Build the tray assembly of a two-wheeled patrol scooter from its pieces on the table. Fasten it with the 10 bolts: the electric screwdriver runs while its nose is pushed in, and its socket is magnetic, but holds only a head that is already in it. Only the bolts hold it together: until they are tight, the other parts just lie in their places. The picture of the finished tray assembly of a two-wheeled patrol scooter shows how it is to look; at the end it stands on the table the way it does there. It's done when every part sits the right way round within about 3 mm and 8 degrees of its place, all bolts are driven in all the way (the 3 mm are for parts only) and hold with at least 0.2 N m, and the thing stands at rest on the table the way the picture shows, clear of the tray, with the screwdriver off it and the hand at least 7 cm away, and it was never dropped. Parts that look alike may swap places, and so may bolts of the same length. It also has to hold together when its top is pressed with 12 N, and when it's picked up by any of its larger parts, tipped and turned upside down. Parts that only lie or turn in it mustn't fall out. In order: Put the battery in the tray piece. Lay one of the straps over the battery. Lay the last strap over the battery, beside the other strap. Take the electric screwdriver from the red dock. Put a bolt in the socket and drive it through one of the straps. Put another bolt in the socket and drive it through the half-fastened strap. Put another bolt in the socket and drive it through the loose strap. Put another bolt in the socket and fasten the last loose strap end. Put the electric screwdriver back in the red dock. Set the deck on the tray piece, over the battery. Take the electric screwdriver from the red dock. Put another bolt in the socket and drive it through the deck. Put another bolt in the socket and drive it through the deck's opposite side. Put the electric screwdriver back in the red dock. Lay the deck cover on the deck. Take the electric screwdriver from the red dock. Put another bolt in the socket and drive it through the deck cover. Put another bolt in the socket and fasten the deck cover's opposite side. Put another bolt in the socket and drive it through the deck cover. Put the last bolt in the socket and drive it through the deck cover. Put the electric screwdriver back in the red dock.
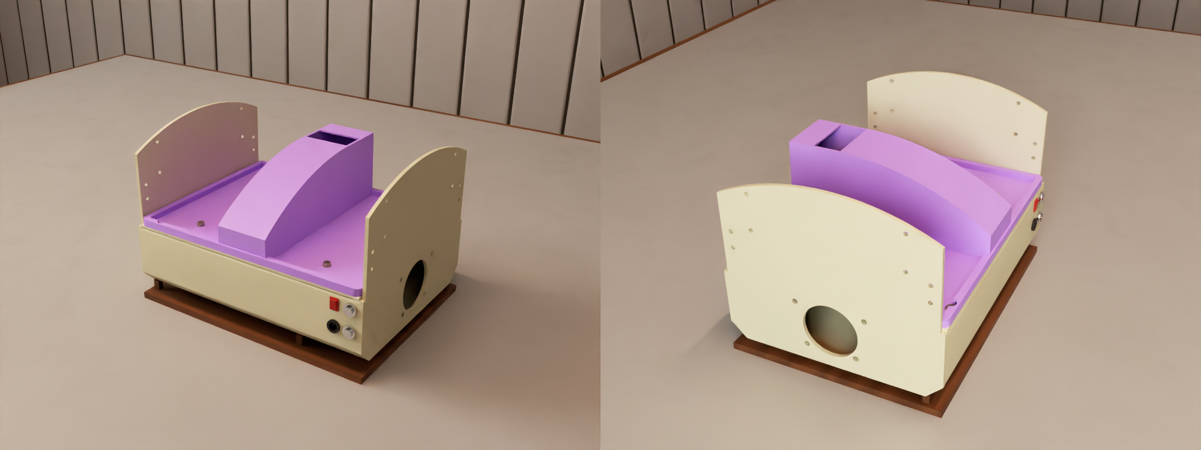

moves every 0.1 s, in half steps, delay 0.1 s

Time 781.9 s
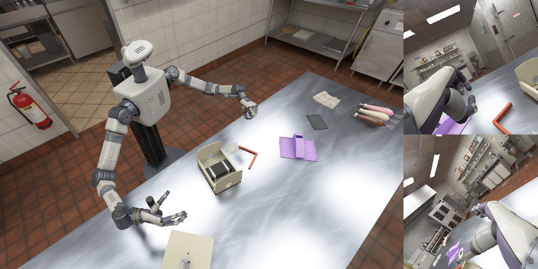C549 R461692329576497565565494424096t515488623i521605624m504606625r488607622l472604602e355721378 L556711463512575435458564565003t517466607i518440608m506457574r490460566l479461559e499726567

B475441567
B474445564
B473450560
B472456555
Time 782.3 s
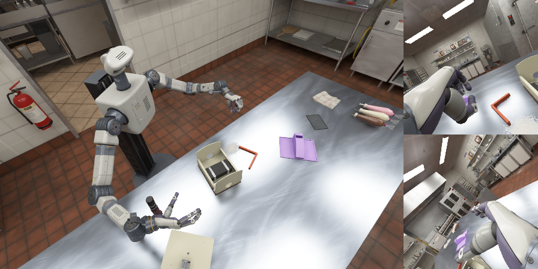C549 R472692329561497579579494439096t515488623i521605624m504606625r488607622l472604602e360721355 L538711480525575438446564555003t517466607i518440608m506457574r490460566l479461559e461726570

B474463549
B477469544
B480475536
B484481529
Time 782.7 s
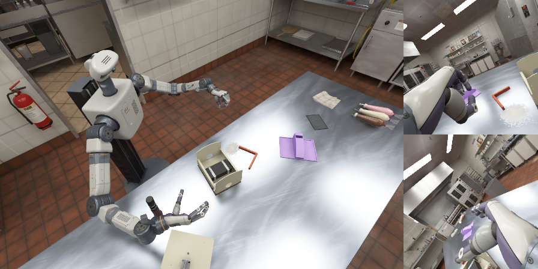C549 R478692334549497587587493451096t515488623i521605624m504606625r488607622l472604602e364721342 L521711493534575443439564547003t517466607i518440608m506457574r490460566l479461559e431726571

B488487521
B492492513
hold
hold
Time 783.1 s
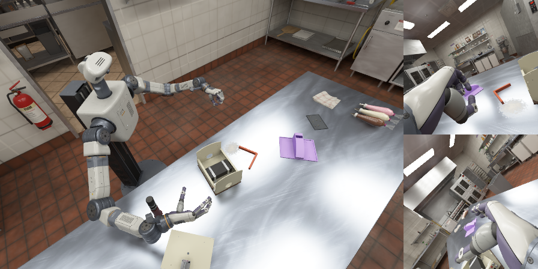C549 R480692337544497590589493456096t515488623i521605624m504606625r488607622l472604602e366721338 L514711498537575445436564543003t517466607i518440608m506457574r490460566l479461559e417726570

hold
hold
hold
hold
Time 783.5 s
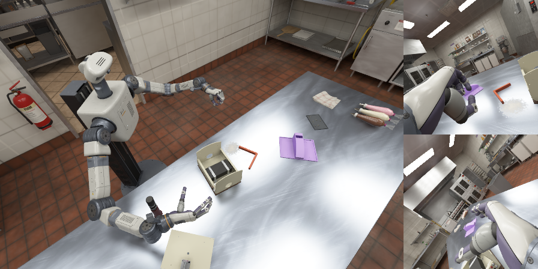C549 R481692337544497590589494456096t515488623i521605624m504606625r488607622l472604602e366721338 L515711498537575445436564543003t517466607i518440608m506457574r490460566l479461559e417726570

hold
hold
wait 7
Ri501500500m501500500r500492501l500498501
Rr500459495l502478507
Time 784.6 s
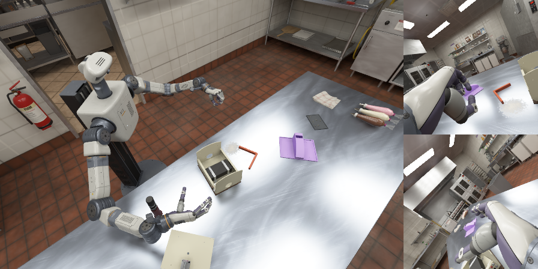C549 R480692337544497590589494456096t515488623i521605624m504606625r488607622l472604602e366721338 L515711498537575445436564543003t517466607i518440608m506457574r490460566l479461559e417726570

Ri502501500m502500500r502436468l506447496
Rr502447448l507438469
Rr502476452l504460452
hold
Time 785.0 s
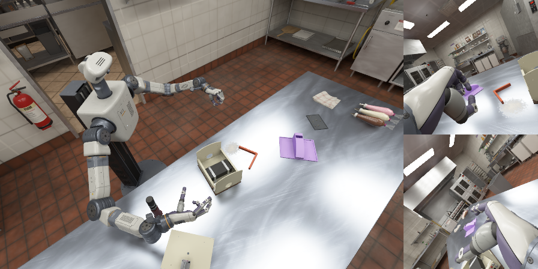C549 R480692337544497590589494456096t515488623i523606624m506606625r489540582l478542588e366721338 L515711498537575445436564543003t517466607i518440608m506457574r490460566l479461559e417726570

Rl500501485
Rr500500498l501500497
Rr500500498l501500498
hold
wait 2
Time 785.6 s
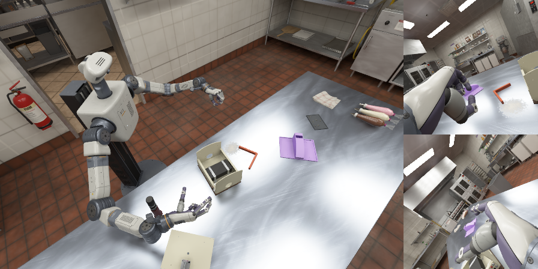C549 R480692337544497590589494456096t515488623i523606624m506606625r490540566l479539560e366721338 L515711498537575445436564543003t517466607i518440608m506457574r490460566l479461559e417726570

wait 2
R498504495497498505500
R497508488496496514500t500505501i500495501m500495500
R493514477493492523500
R491520467489490532500t500508501i500493501m500489500
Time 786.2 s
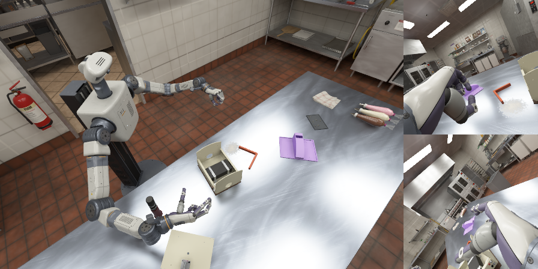C549 R480693336543500590590497457096t515489623i523605625m506605625r490540566l479539560e366718336 L515711498537575445436564543003t517466607i518440608m506457574r490460566l479461559e417726570

R489526457487490542500t500506500i500494500m500495500
R486532454482492551500t500512500i500488500m500489500
R484536448478496556500t500511500i500488500m500495500
R483536446475500557500t500511500i501489500m500489500
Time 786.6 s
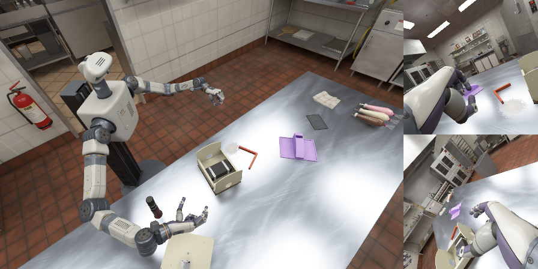C549 R477699328533520592590521463081t515499624i523594625m506595625r490540566l479539560e368705330 L515711498537575445436564543003t517466607i518440608m506457574r490460566l479461559e417726570

R482538445475506557500i500495500m500495500
R480538444473512553500i500497500m500495500
R483536448469518552500t500503500m500499500
R485534453468524549500t500510500i500495500m500495500r500500498l500501498
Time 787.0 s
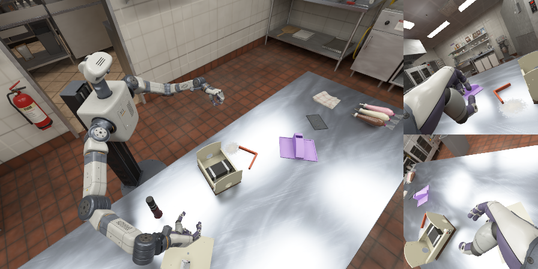C549 R473709316522548585573549453061t515509624i523584625m506586625r490540566l479539560e375694328 L515711498537575445436564543003t517466607i518440608m506457574r490460566l479461559e417726570

R485536457467528546500t501516499i500491500m500492499r500500497l501500497
R483538457466530544500t500498500i500501500m500499500r500500501l500501500
R483538457464532538500i500504500l500500501
R486540456463536536500i500505500
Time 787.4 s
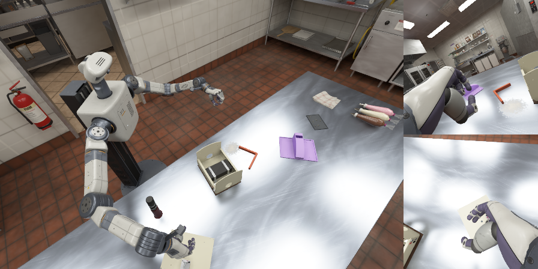C549 R468718304516573566542556428044t516520624i523578626m506580625r490540564l479539558e379689328 L515711498537575445436564543003t517466607i518440608m506457574r490460566l479461559e417726570

R486542454463538531500
R490544456462540529500
R490544460464538525500
R491546467468532520500
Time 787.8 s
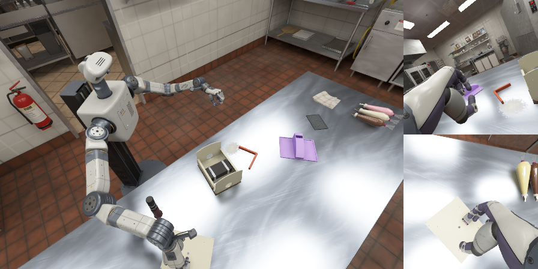C549 R464728292510593536501536407058t515510624i523583625m506584625r490540566l478539559e384690330 L515711498537575445436564543003t517466607i518440608m506457574r490460566l479461559e417726570

R491552472474526517500
R492556479481520511500
R495554487488512507500
R496550494494506504500
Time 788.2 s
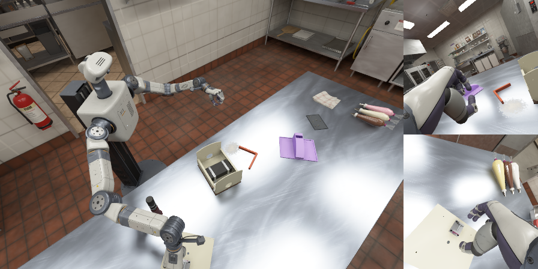C549 R462738286505598520482521404058t515510624i523583625m506584625r490540566l478539559e387693331 L515711498537575445436564543003t517466607i518440608m506457574r490460566l479461559e417726570

R498542499
R498534499
R499524502
R499516502
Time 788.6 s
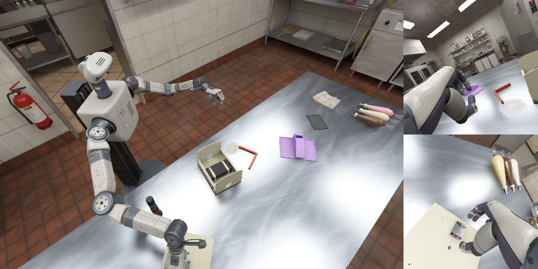C549 R462747285504598517479518404058t515510624i523583625m506584625r490540566l478539559e387696332 L515711498537575445436564543003t517466607i518440608m506457574r490460566l479461559e417726570

hold
hold
hold
R500500500
hold
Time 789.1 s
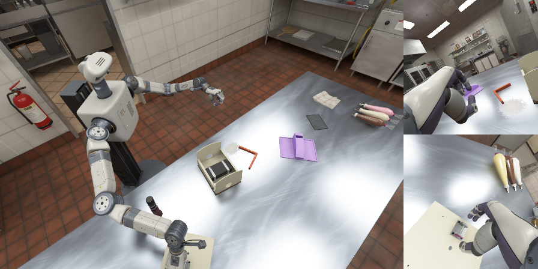C549 R462750285504598517479518404058t515510624i523583625m506584625r490540566l478539559e387697333 L515711498537575445436564543003t517466607i518440608m506457574r490460566l479461559e417726570

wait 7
R500502500
R500508500
R500516500
R498522499
R498526499
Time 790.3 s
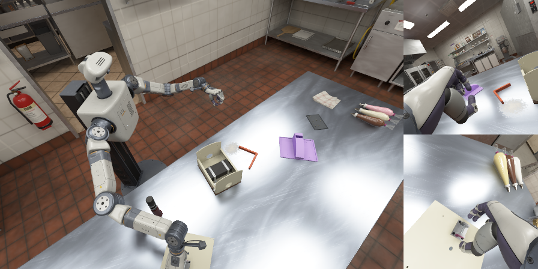C549 R462752285504598517479518404058t515510624i523583625m506584625r490540566l478539559e387697333 L515711498537575445436564543003t517466607i518440608m506457574r490460566l479461559e417726570

R500528500e504502502
R500526500
R500520500
R499516502
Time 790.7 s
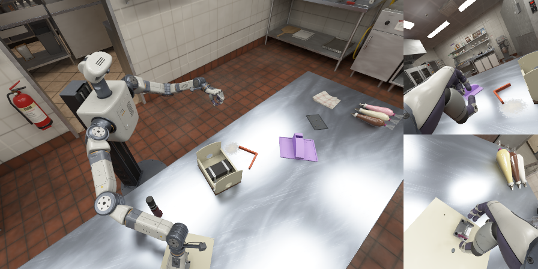C549 R461758285504598517479518404058t515510624i523583625m506584625r490540566l478539559e388698333 L515711498537575445436564543003t517466607i518440608m506457574r490460566l479461559e417726570

R500508500
hold
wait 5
Rt500507500i500495500m500495500
hold
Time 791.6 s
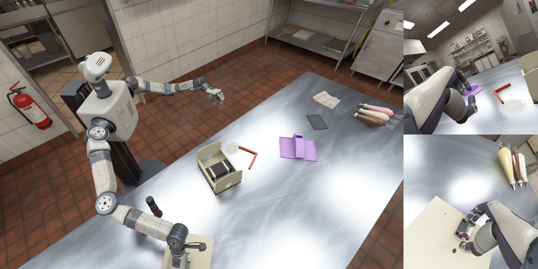C549 R461759285504598517479518404058t515510624i523583625m506584625r490540566l478539559e388699334 L515711498537575445436564543003t517466607i518440608m506457574r490460566l479461559e417726570

Ri500495500m500495500
Rt500504500i500495500m500495500
Rt500504500i500495500m500495500
Ri500495500m500495500
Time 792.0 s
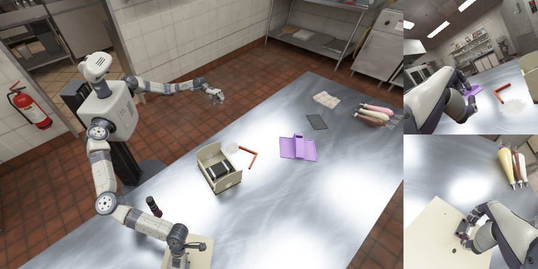C549 R461759285504598517479518404044t515518624i523576626m506577625r490540566l478539559e388699334 L515711498537575445436564543003t517466607i518440608m506457574r490460566l479461559e417726570

Rt500504500i500495500m500495500
Rt500504500i500495500m500495500
Rt500504500i500494500m500495500
Rt500507499i500496499m500497499
Rt502524493i499488497m500489496r500500497l501500498
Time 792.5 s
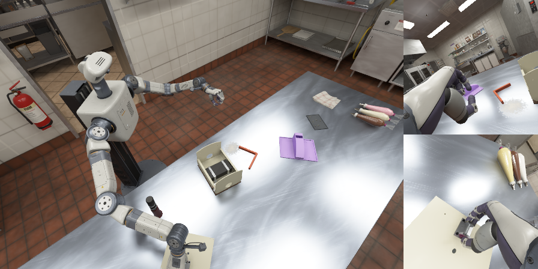C549 R461759285504598517479518404035t515521625i524570626m506571626r490540566l478539559e388699334 L515711498537575445436564543003t517466607i518440608m506457574r490460566l479461559e417726570

Rt504540484i498481493m500481492
Rt505544480i497478492m499478490r500500497l501500497
Rt505544480i497477492m499476490r500500497l501500497
Ri497476492
